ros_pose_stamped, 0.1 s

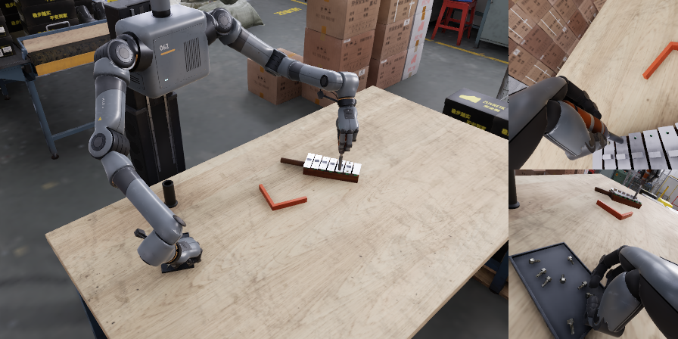R 503 -374 5, -25 6 -97, 13 99 3, 3, tips 17 32 108, 25 60 109, 6 44 75, -13 40 67. L 628 283 152, 0 1 -100, -71 70 1, 21, tips 17 -26 123, 25 -63 125, 6 -64 124, -14 -43 56. Base. Camera 1245 -892 991, -53 60 -59, 75 66 -1
right_pose: {position: {x: 0.5028, y: -0.3744, z: 0.0050}, orientation: {x: -0.064, y: -0.990, z: -0.022, w: 0.126}}
right_gripper: {position: 0.0032}
right_thumb: {thumb_x: 0.0170, thumb_y: 0.0324, thumb_z: 0.1080}
right_index: {index_x: 0.0251, index_y: 0.0602, index_z: 0.1091}
right_middle: {middle_x: 0.0056, middle_y: 0.0440, middle_z: 0.0748}
right_ring: {ring_x: -0.0131, ring_y: 0.0404, ring_z: 0.0665}
left_pose: {position: {x: 0.6284, y: 0.2826, z: 0.1518}, orientation: {x: -0.386, y: 0.923, z: 0.005, w: 0.000}}
left_gripper: {position: 0.0213}
left_thumb: {thumb_x: 0.0170, thumb_y: -0.0257, thumb_z: 0.1233}
left_index: {index_x: 0.0249, index_y: -0.0628, index_z: 0.1245}
left_middle: {middle_x: 0.0056, middle_y: -0.0643, middle_z: 0.1240}
left_ring: {ring_x: -0.0136, ring_y: -0.0427, ring_z: 0.0562}
base: {forward: 0.0000, left: 0.0000, turn_left: 0.000}

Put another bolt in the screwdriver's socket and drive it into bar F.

right_pose: {position: {x: 0.5035, y: -0.3739, z: -0.0001}, orientation: {x: -0.063, y: -0.989, z: -0.019, w: 0.130}}
right_gripper: {position: 0.0031}
right_thumb: {thumb_x: 0.0171, thumb_y: 0.0329, thumb_z: 0.1079}
right_index: {index_x: 0.0254, index_y: 0.0602, index_z: 0.1091}
right_middle: {middle_x: 0.0056, middle_y: 0.0440, middle_z: 0.0742}
right_ring: {ring_x: -0.0132, ring_y: 0.0404, ring_z: 0.0667}
left_pose: {position: {x: 0.6291, y: 0.2823, z: 0.1500}, orientation: {x: -0.386, y: 0.923, z: 0.003, w: 0.000}}
left_gripper: {position: 0.0067}
left_thumb: {thumb_x: 0.0215, thumb_y: -0.0595, thumb_z: 0.1094}
left_index: {index_x: 0.0239, index_y: -0.0468, index_z: 0.1186}
left_middle: {middle_x: 0.0056, middle_y: -0.0512, middle_z: 0.1188}
left_ring: {ring_x: -0.0134, ring_y: -0.0423, ring_z: 0.0563}
